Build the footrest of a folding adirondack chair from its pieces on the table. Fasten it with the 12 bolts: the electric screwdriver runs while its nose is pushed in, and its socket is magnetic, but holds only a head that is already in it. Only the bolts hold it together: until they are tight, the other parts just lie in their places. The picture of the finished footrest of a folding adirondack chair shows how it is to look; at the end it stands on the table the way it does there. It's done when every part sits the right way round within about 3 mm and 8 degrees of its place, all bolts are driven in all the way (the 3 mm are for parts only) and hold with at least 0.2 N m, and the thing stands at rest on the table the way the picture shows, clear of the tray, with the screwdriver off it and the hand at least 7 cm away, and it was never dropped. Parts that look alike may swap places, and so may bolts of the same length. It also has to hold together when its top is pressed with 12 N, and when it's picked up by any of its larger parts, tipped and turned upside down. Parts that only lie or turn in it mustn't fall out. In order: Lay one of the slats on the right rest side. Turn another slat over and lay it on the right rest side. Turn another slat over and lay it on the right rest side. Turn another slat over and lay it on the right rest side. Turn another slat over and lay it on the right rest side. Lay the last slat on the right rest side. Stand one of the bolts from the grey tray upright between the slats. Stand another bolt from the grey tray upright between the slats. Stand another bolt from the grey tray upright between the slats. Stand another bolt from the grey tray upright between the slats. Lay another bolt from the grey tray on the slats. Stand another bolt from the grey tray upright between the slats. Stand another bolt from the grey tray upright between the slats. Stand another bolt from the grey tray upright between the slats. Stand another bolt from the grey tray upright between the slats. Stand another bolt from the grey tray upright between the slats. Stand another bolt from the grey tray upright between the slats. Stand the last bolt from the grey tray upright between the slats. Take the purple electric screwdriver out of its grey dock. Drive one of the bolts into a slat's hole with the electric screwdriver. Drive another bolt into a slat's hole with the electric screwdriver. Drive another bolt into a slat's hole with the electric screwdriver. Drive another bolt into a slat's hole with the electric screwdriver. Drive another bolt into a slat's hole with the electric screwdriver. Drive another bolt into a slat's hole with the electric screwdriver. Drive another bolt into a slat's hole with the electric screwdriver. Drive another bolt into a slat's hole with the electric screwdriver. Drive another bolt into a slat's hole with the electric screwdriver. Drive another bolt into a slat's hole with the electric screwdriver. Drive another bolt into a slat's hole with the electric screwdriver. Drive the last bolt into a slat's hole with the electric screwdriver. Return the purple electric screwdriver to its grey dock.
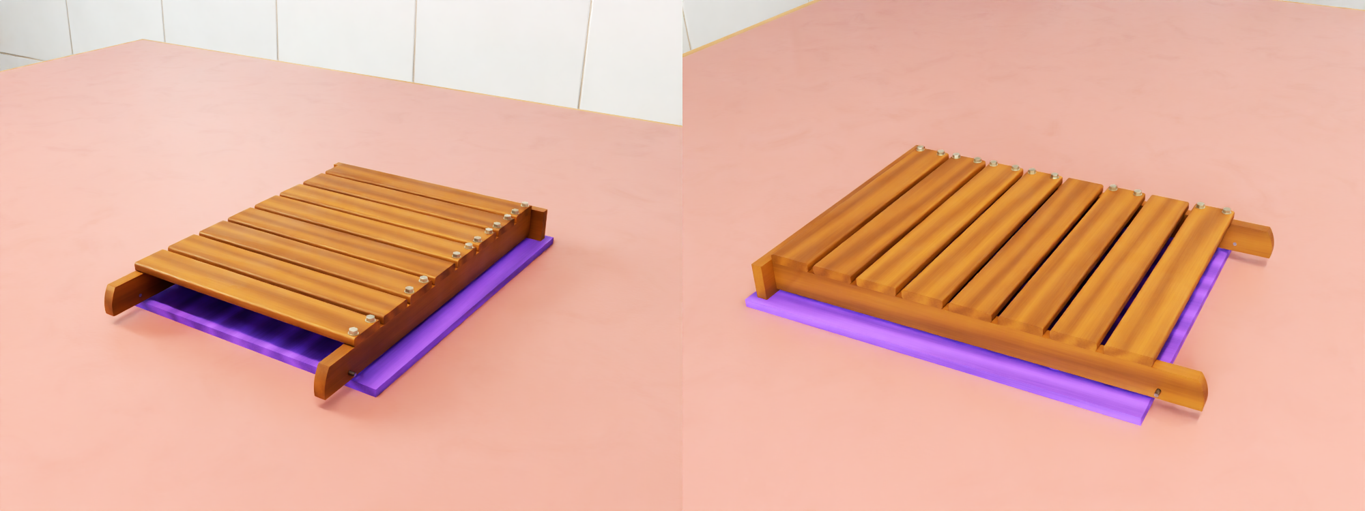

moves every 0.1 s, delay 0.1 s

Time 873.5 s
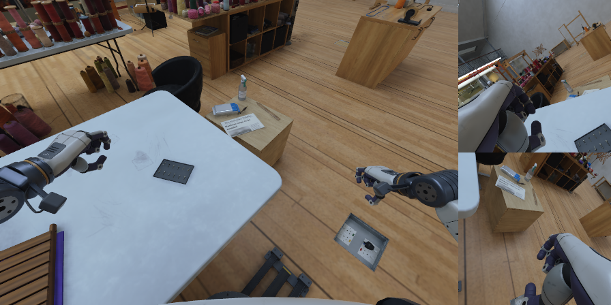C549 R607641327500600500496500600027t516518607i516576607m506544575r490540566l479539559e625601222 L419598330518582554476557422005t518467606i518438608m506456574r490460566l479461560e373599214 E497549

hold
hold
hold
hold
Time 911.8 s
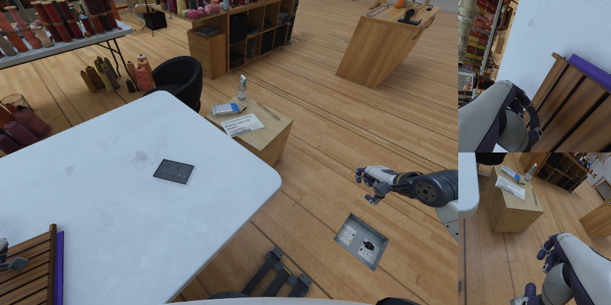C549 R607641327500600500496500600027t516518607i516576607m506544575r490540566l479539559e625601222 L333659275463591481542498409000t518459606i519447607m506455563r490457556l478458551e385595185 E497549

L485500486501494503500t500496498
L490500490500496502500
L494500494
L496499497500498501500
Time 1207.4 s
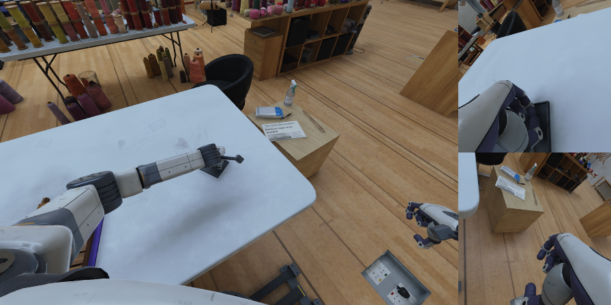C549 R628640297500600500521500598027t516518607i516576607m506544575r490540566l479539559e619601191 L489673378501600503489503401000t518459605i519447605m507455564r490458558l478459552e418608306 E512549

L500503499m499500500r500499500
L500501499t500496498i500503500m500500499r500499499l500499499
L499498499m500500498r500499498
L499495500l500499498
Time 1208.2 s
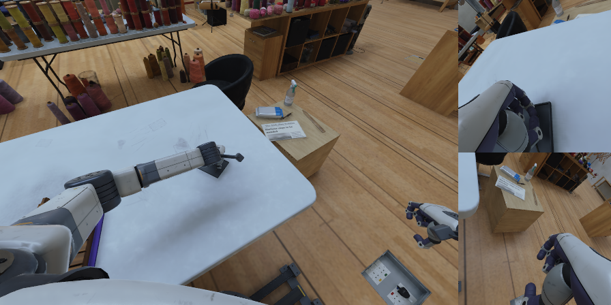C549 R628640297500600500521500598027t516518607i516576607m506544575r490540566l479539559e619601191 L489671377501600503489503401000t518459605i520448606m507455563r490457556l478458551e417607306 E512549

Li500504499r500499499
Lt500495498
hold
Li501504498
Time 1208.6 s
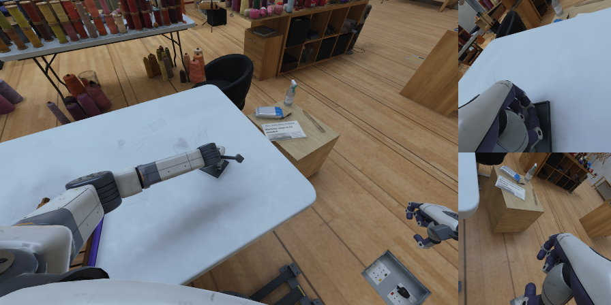C549 R628640297500600500521500598027t516518607i516576607m506544575r490540566l479539559e619601191 L489672377501600502489503401000t517459606i519448607m507455563r490457556l478458551e417608306 E512549

hold
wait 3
L499496500t501496498i500503499m500500501r500501501l500500501
L499490499500499500500t501499499i500501499m500501505r500500503l501501504
L497487499500495500500t500507501i498492501m500501509r500503507l501502507
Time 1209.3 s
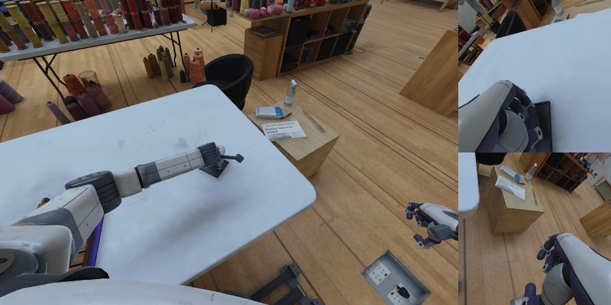C549 R628640297500600500521500598027t516518607i516576607m506544575r490540566l479539559e619601191 L489671377501600502489503401000t518459606i519448607m507456563r490457556l478458551e417608306 E512549

L495490497500489500500t500509502i499491501m500501507r500502506l500502504
L491494496499484500500t500508501
L490496495499479500500t500504500m500500502r500500502l500500502
L488496495499477500500m500500502r500500502
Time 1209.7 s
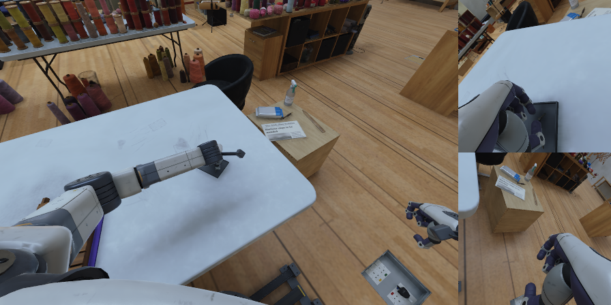C549 R628640297500600500521500598027t516518607i516576607m506544575r490540566l479539559e619601191 L487667376501600502505502400004t518467607i518439608m507457571r490459563l478461556e417608305 E512549

L488497494499476500500m500500503r500500502e508505499
L487496494499476500500r500500502l500500501
L488496494500476500500
L489496494499477500500
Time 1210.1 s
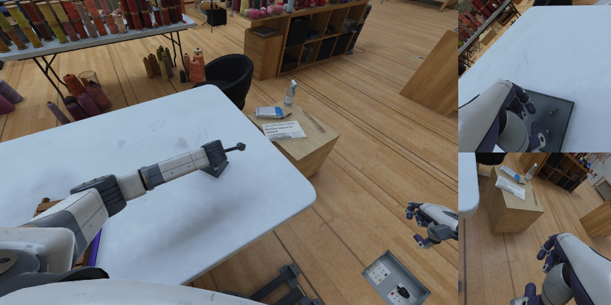C549 R628640297500600500521500598027t516518607i516576607m506544575r490540566l479539559e619601191 L482666373501600501537501407005t518468606i518439608m507457574r490459565l478460559e420610304 E512549

L488496493499476501500l501501501
L488495494499476501500
L488496494499477500500
L489496495499478500500e510502502
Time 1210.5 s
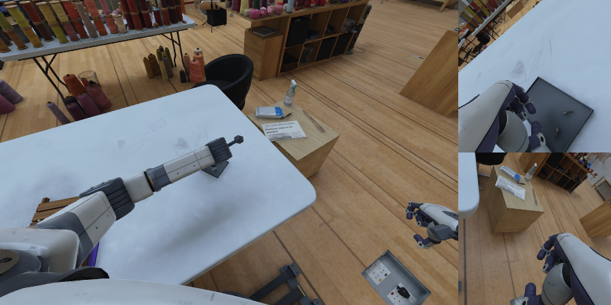C549 R628640297500600500521500598027t516518607i516576607m506544575r490540566l479539559e619601191 L477664371500600500565500424005t518468606i518439608m507457574r490459566l479461560e424613303 E512549

L490497496499479500500
L492496497500482501500
L493498497500487501500
L495498498499491500500
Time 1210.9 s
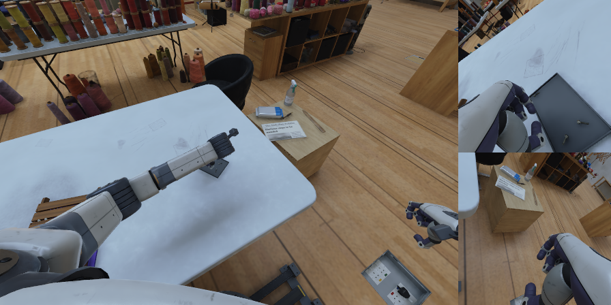C549 R628640297500600500521500598027t516518607i516576607m506544575r490540566l479539559e619601191 L473662369500600500583500444005t518468606i518439608m507457574r490459566l479461560e428614304 E512549

L496499499499494500500
L498499500500496500500
L499500500500497500500
hold
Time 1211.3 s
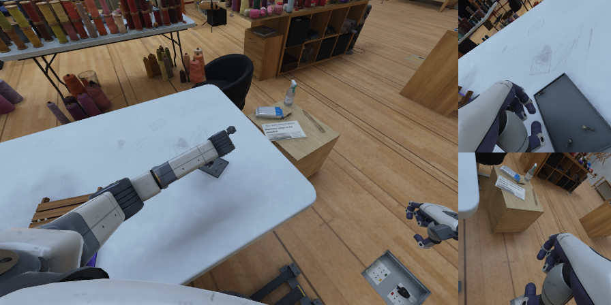C549 R628640297500600500521500598027t516518607i516576607m506544575r490540566l479539559e619601191 L472662369501600500587499451005t518468606i518439608m507457574r490459566l479461560e429614304 E512549

hold
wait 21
L501501499500504500500
L502501499500508500500
L502501499500515500500
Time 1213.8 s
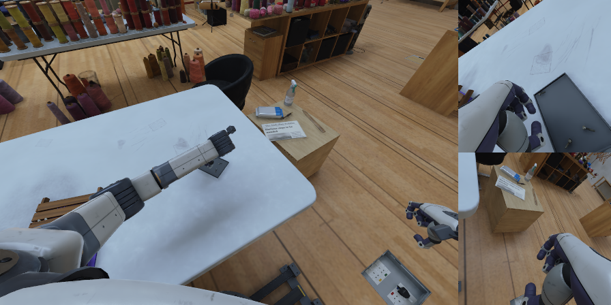C549 R628640297500600500521500598027t516518607i516576607m506544575r490540566l479539559e619601191 L472662369501600499587499450005t518468606i518439608m507457574r490459566l479461560e429614304 E512549

L503501500500520500500
L503501500500524500500
L504501500500525500500e478493498
L504501500500525500500t500499500
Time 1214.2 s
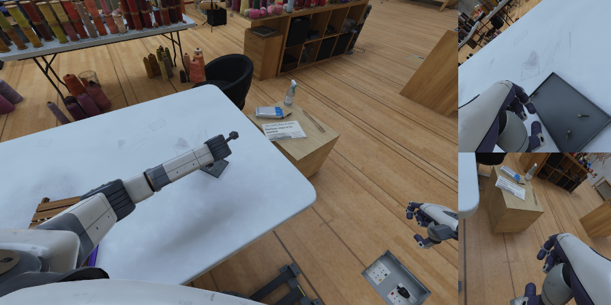C549 R628640297500600500521500598027t516518607i516576607m506544575r490540566l479539559e619601191 L473663368500600499571499430005t518468606i518439608m507457574r490459566l479461560e423614303 E512549

L504501500500525500500
L504501500500525499500
L504501500500525499500
L504501500500525499500i500501500e480489499
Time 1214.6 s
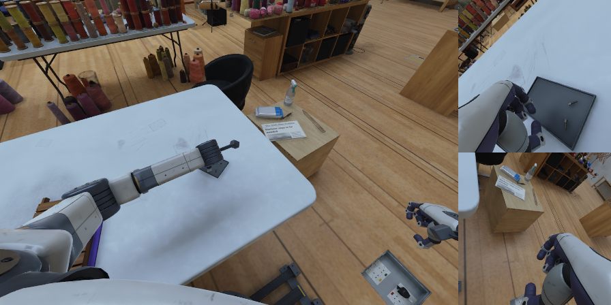C549 R628640297500600500521500598027t516518607i516576607m506544575r490540566l479539559e619601191 L475663369500600499540499408004t518467606i518439608m507457574r490459566l479461560e413610301 E512549

L504502500500525500500
L504501501500525500500t500498499i500503499m500500499l500500499
L505502500500525500500t500499500i500501500m500499500l500499500
L504501501500525499500
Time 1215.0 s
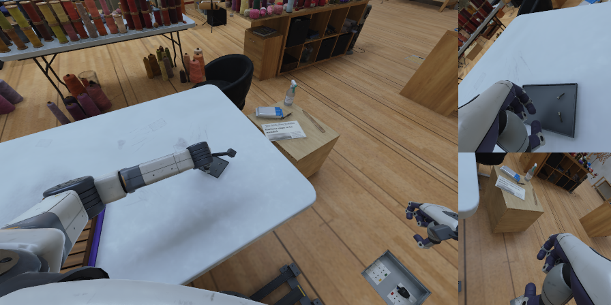C549 R628640297500600500521500598027t516518607i516576607m506544575r490540566l479539559e619601191 L477664368500600499511499401003t518466606i518440608m507457574r490459566l479461560e408607301 E512549

L504501500500525499500
L503501501500525499500
L504502500500525499500l500501500e489486504
L504502500500525499500
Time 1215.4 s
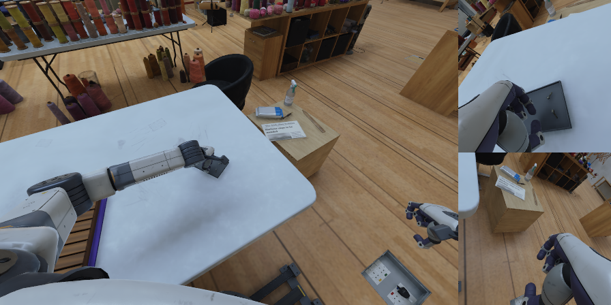C549 R628640297500600500521500598027t516518607i516576607m506544575r490540566l479539559e619601191 L478664369500600499476499403003t518466606i518440608m507456574r490459566l479460560e402603301 E512549

L503502500501524499500
L504502500501525499500
L503503500500525499500
L504501500500525499500
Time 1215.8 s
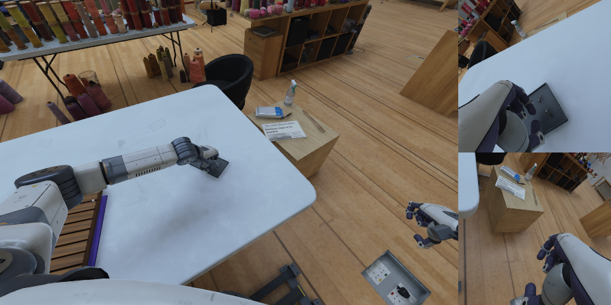C549 R628640297500600500521500598027t516518607i516576607m506544575r490540566l479539559e619601191 L480665369501600500441500419002t518466606i518440608m507456574r490459566l479461560e399596304 E512549

L504501500500525499500
L504502500500525500500
L503502500500525500500
L504502500500525499500
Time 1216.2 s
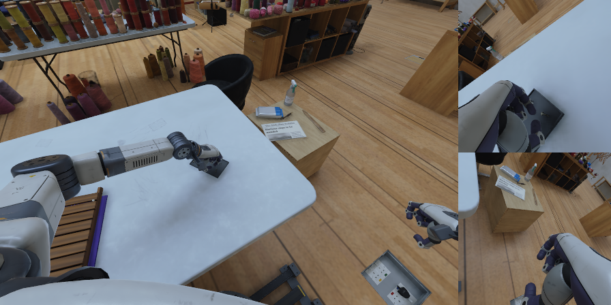C549 R628640297500600500521500598027t516518607i516576607m506544575r490540566l479539559e619601191 L481666369501600500420501440002t518466606i518440608m507456574r490459566l479461560e400592307 E512549

L505502500500525499500
L505502500501526499500
L505502500501526499500
L504502500500526499500
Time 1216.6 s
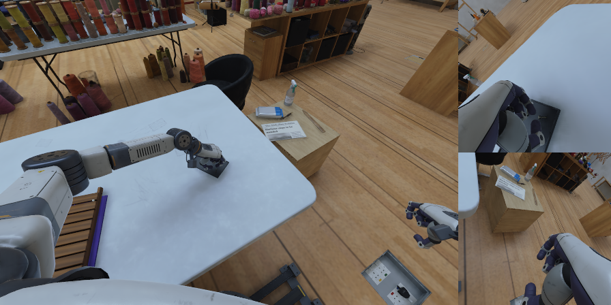C549 R628640297500600500521500598027t516518607i516576607m506544575r490540566l479539559e619601191 L483667369502600500405502470002t518466606i518440608m507456574r490459566l479461560e404592310 E512549

L505502500500525499500
L504502500500523499500
L503503500500519499500
L502504500500514500500
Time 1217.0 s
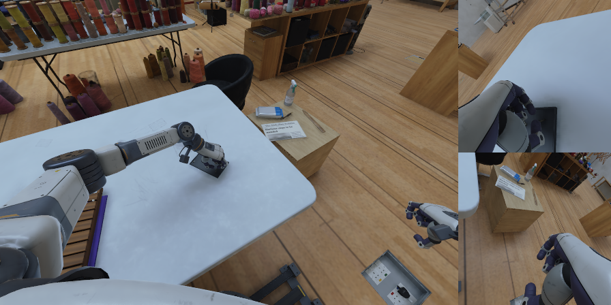C549 R628640297500600500521500598027t516518607i516576607m506544575r490540566l479539559e619601191 L485667369504600499400504506002t518466606i518440608m507456574r490459566l479461560e413596313 E512549

L502506500501508500500
L501508500501504500500e508500503
L499511500
L499509501
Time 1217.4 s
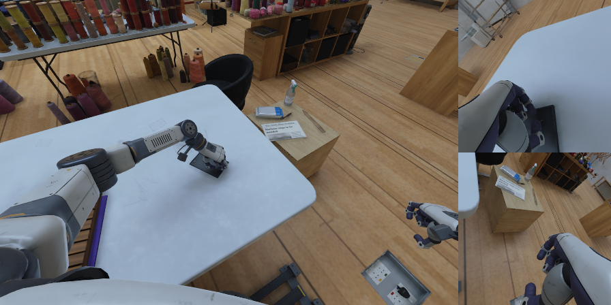C549 R628641297500600500521500598027t516518607i516576607m506544575r490540566l479539559e619601191 L486670369504600499402504517002t518466606i518440608m507456574r490459566l479461560e417596314 E512549

L500507500t500497500i500503500
L499503501t500499499i500502499
L498503500t500496498i500504498m500500497r500500498l500499498
Lt500495497i501506497r500500497l501500497
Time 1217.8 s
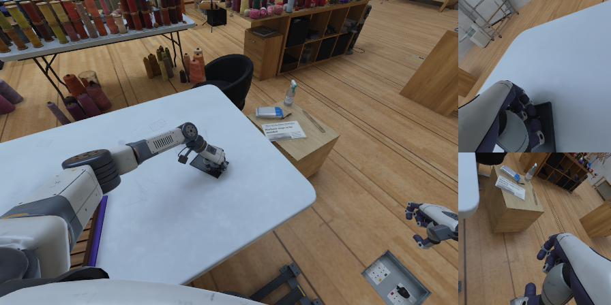C549 R628641297500600500521500598027t516518607i516576607m506544575r490540566l479539559e619601191 L486673369504600499402504517000t518464606i518442608m507456574r490459566l479461560e418597314 E512549

L498501501i501505498r500500498l501500498
L498501501t500498499i500502499
L499502500t500504502i500498502m499500503r500500503l500500502
Lt500502501i500500501m500500502r500500502
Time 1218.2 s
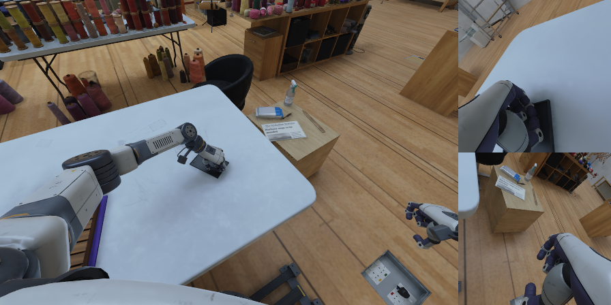C549 R628641297500600500521500598027t516518607i516576607m506544575r490540566l479539559e619601191 L485673369504600500402504517000t518461604i519446606m507456571r490460563l479461557e418598314 E512549

L500502499t500498500i500503500m500500499r500500499l500499499
Lt501495498i501505498m500500497r500500497l500500497
L500500500t501495498m500500497l501500497
Lt501496498i501504498m500500497r500500497l500500498
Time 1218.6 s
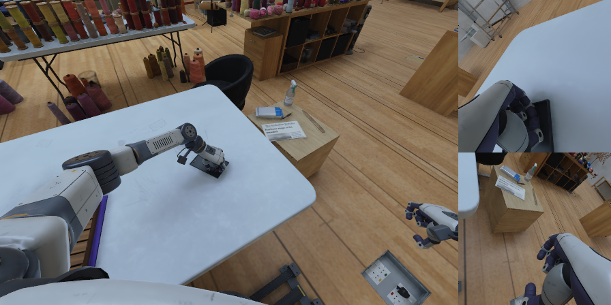C549 R628641297500600500521500598027t516518607i516576607m506544575r490540566l479539559e619601191 L485673369504600500402504517000t518461605i519447606m507456571r490460563l479461557e418598314 E512549

Lm500500497r500500497l500499498
Lm500500497l500500498
L500500501t500495498m500500497r500500497l500499498
Lm500500497l500499498
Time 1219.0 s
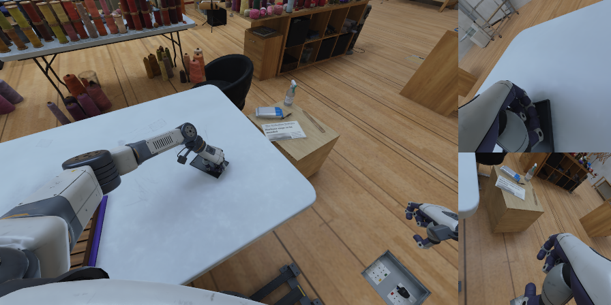C549 R628641297500600500521500598027t516518607i516576607m506544575r490540566l479539559e619601191 L485673369504600499402504517000t518461605i520448607m506456567r491460560l479460554e418598314 E512549

Li500504498m500500497r499499498l500499498
Lr499499498l500499498
Lm500499498
Lr500499499l500499499
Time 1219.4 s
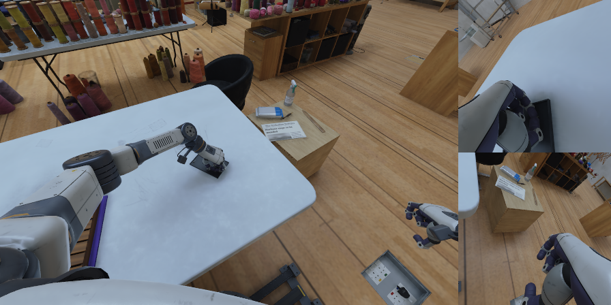C549 R628641297500600500521500598027t516518607i516576607m506544575r490540566l479539559e619601191 L485673369504600499402504517000t518460605i519447607m507456564r490459557l478459552e418598314 E512549

L500502499i501505497r500498499
L500503499
L500503499
hold
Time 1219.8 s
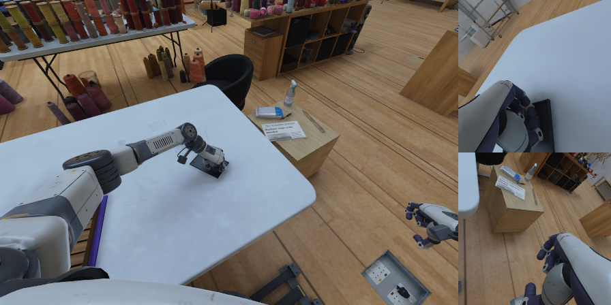C549 R628641297500600500521500598027t516518607i516576607m506544575r490540566l479539559e619601191 L485673369504600500402504517000t518460605i519448607m507455563r490457556l478458551e418598314 E512549

L500501499
R500500501 L500498499
L500494499
L500491500
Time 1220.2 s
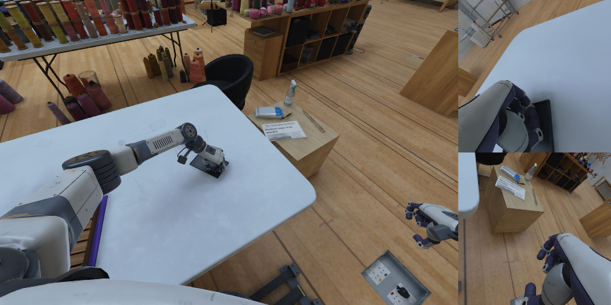C549 R628641297500600500521500598027t516518607i516576607m506544575r490540566l479539559e619601191 L485673369504600499401504517000t518460605i519448607m507455563r490457556l478458551e418597314 E512549

L500491500
L501493500
hold
hold
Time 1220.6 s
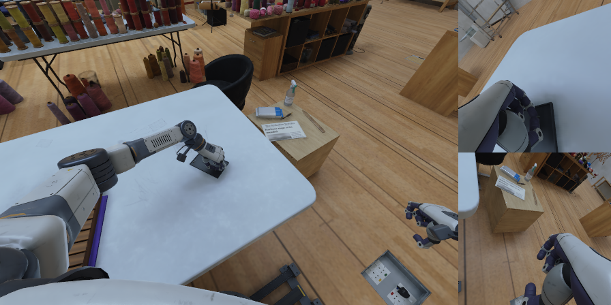C549 R628641297500600500521500598027t516518607i516576607m506544575r490540566l479539559e619601191 L485670369504600500402504517000t518460605i519448607m507455563r490457556l478458551e416596314 E512549

hold
hold
hold
hold
hold
Lt500496498
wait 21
Lt500496499
hold
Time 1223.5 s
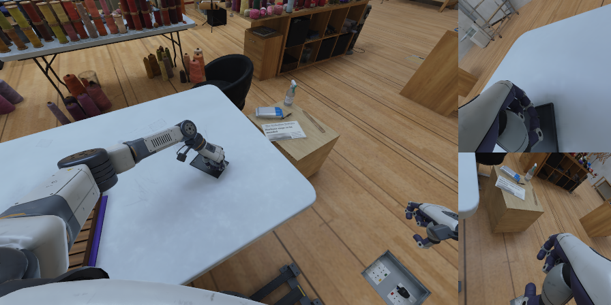C549 R628641297500600500521500598027t516518607i516576607m506544575r490540566l479539559e619601191 L485670369504600499402504517000t518460605i519448607m507455563r490457556l478458551e416596314 E512549

hold
hold
hold
hold
hold
hold
hold
hold
hold
hold
hold
hold
hold
hold
hold
hold
hold
Li501506496
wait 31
Le503509496
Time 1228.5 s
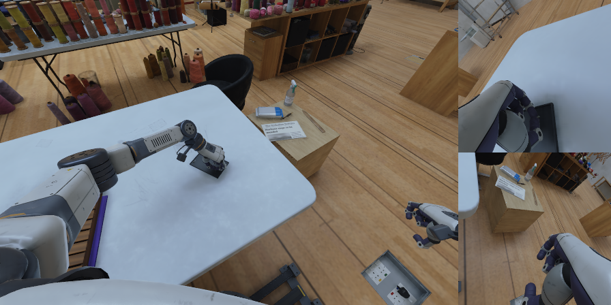C549 R628641297500600500521500598027t516518607i516576607m506544575r490540566l479539559e619601191 L485670369504600499402504517000t518460606i519447607m507455563r490457556l478458551e416596314 E512549

Le505516491
Le507521489
Le509520489
Le510520489
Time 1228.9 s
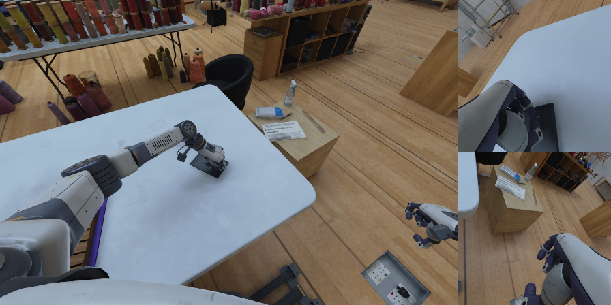C549 R628641297500600500521500598027t516518607i516576607m506544575r490540566l479539559e619601191 L485670369504600499402504517000t518460606i519447607m507455563r490457556l478458551e419603310 E512549

Le512519489
Lt500497499e513519490
Le515517490
Le517517490
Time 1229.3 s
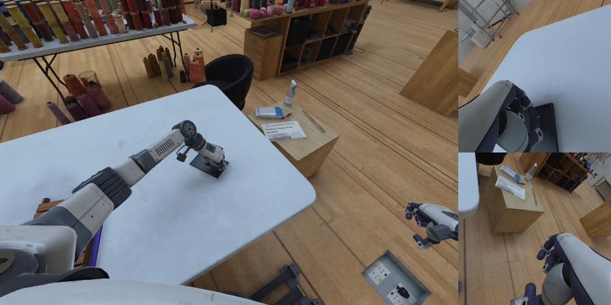C549 R628641297500600500521500598027t516518607i516576607m506544575r490540566l479539559e619601191 L485670369504600499402504517000t518460606i519448607m507455563r490457556l478458551e422609307 E512549

Lt500499500i501503497m500500501r500500501l500500501e519516490
Lm500500502r500501502l501501502e520515491
L500500500500500501500m500501503r500501502e521513492
Lr500501502l501501502e517509494
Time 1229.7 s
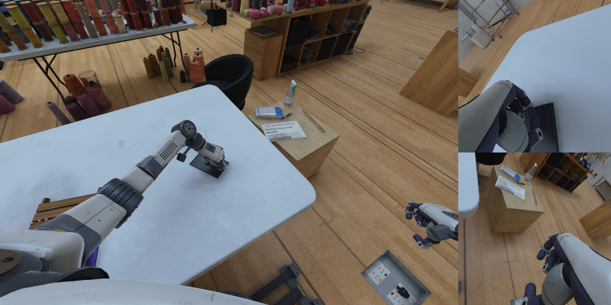C549 R628641297500600500521500598027t516518607i516576607m506544575r490540566l479539559e619601191 L485670369505600500402505517000t518460606i519447607m507455564r490458557l478458552e429615303 E512549

Lm500500502
hold
Lm500500501
hold
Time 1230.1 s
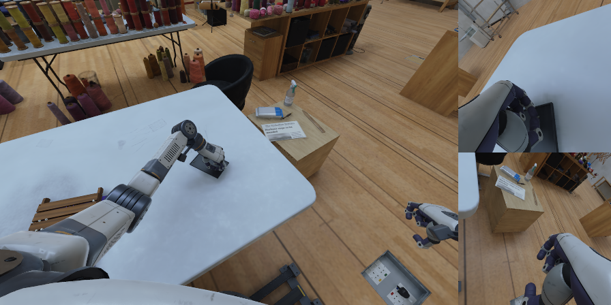C549 R628641297500600500521500598027t516518607i516576607m506544575r490540566l479539559e619601191 L485670369504600499402504517000t518460606i519447607m507456567r490459559l479459554e434618301 E512549

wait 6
L500494500
L499487500
L495481498500498500500
L489479494501496501500
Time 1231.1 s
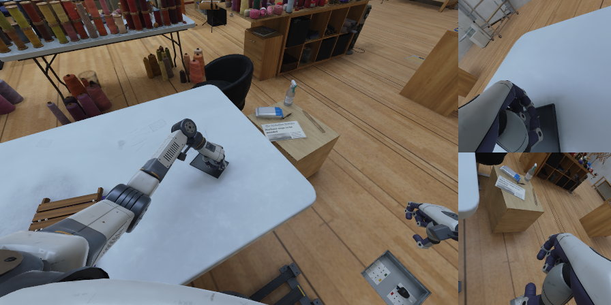C549 R628641297500600500521500598027t516518607i516576607m506544575r490540566l479539559e619601191 L485667369504600500402504517000t518460606i519447607m507456567r490459559l479459554e432618301 E512549

L476485486502491502500
L464493478502486503500
L455499472502482504500
L453500469503481504500
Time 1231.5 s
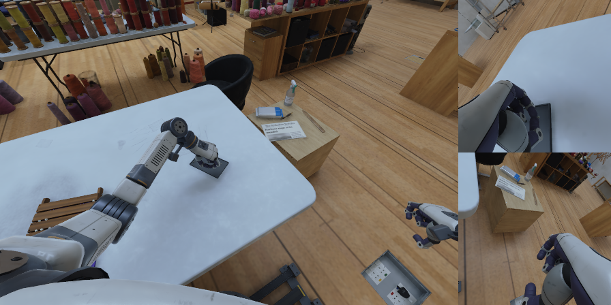C549 R628641297500600500521500598027t516518607i516576607m506544575r490540566l479539559e619601191 L474662363500600502400500503000t518460606i519447607m507456567r490459559l479459554e419623289 E512549

L454500469503481504500
L454499470503481504500e466507449
L453499472503481504500
L453499472503481504500
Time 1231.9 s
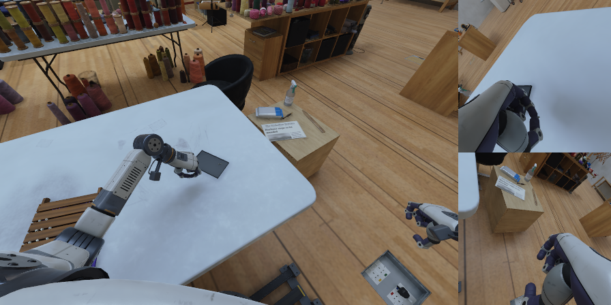C549 R628641297500600500521500598027t516518607i516576607m506544575r490540566l479539559e619601191 L458661352495600506402496480000t518460606i519447607m507456567r490459559l479459554e408625274 E512549

L453499473503481504500
L454499473503481504500
L453499472503481505500e486495449
L454500471503481505500
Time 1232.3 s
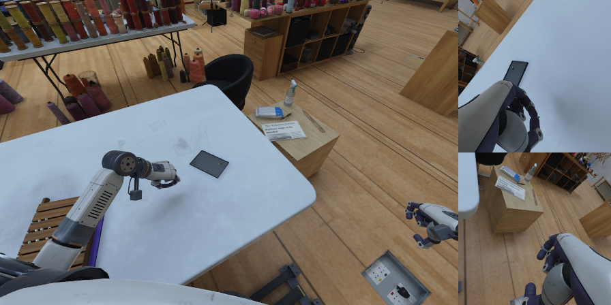C549 R628641297500600500521500598027t516518607i516576607m506544575r490540566l479539559e619601191 L437661340487599508413492452000t518460606i519447607m507456567r490459559l479459554e396623248 E512549

L454501471503481505500
L453502471503481504500
L452501471503481504500
L452499471503481505500e508493454
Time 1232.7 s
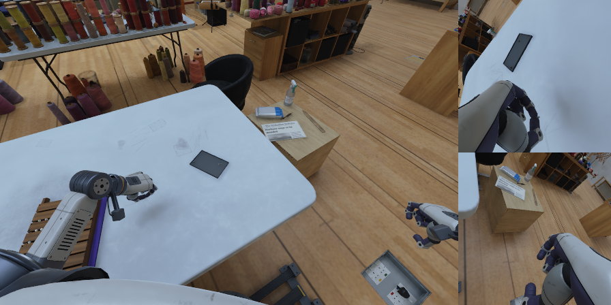C549 R628641297500600500521500598027t516518607i516576607m506544575r490540566l479539559e619601191 L420661330480598508427490433000t518460606i519447607m507456567r490459559l479459554e394621233 E512549

L452499472503481505500
L453499473503481505500
L453500472503481505500i501504498
L454500471503481505500t501498500
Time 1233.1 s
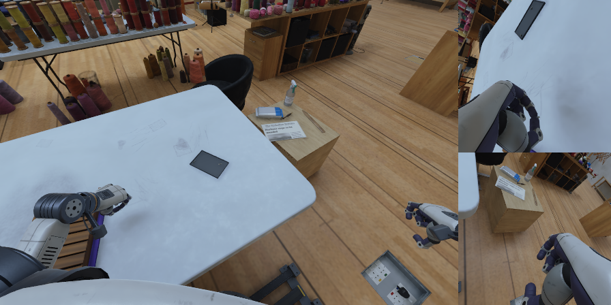C549 R628641297500600500521500598027t516518607i516576607m506544575r490540566l479539559e619601191 L399660318472596506450490414000t518460606i520447607m507456567r490459559l479459554e399618213 E512549

L454500470503481504500e520497471
L453499470503481504500i500504497
L453499471503481504500t500497499i500505497
L453499472503481505500t500496498i500505496m500500499r500499499l500500499
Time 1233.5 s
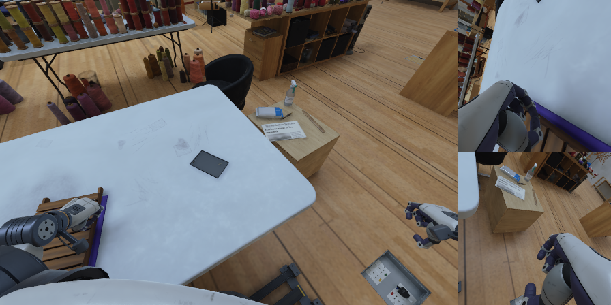C549 R628641297500600500521500598027t516518607i516576607m506544575r490540566l479539559e619601191 L383660308467594502471492405000t518460606i520448607m507456567r490459559l479459554e405617204 E512549

L453500473503481505500t500495498i501506496m500499498r500499498
L454500473503481505500t500497499i501505497l500499498
L456500474503482505500i501504497r499500500l501500500
L459500475503483504500m500501501r500500501l500500501
